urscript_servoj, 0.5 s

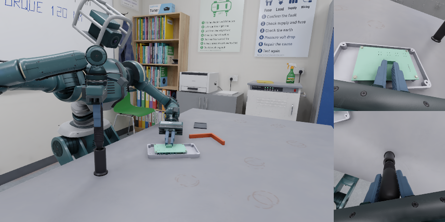R joints 111 80 -91 126 -76 103 12, 330 -329 185, -1 0 -100, 58 -81 -1, 31. L joints 40 40 -64 115 -124 31 -4, 434 -24 35, 36 -83 -43, -92 -39 0, 12. Torso joints 279. Base. Camera 856 -839 379, -46 86 -22, 88 48 2
servoj([1.9335, 1.3918, -1.5952, 2.1966, -1.3201, 1.8064, 0.2178]) # right
rq_move(184) # right
servoj([0.6917, 0.6900, -1.1250, 2.0031, -2.1622, 0.5411, -0.0765]) # left
rq_move(227) # left
set_torso([0.279])
set_base([0.000, 0.000, 0.0000])

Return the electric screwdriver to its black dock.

servoj([1.9016, 1.4001, -1.6102, 2.2077, -1.3523, 1.7755, 0.2151]) # right
rq_move(254) # right
servoj([0.6919, 0.6882, -1.1289, 1.9979, -2.1619, 0.5477, -0.0766]) # left
set_base([0.000, 0.000, -0.0001])
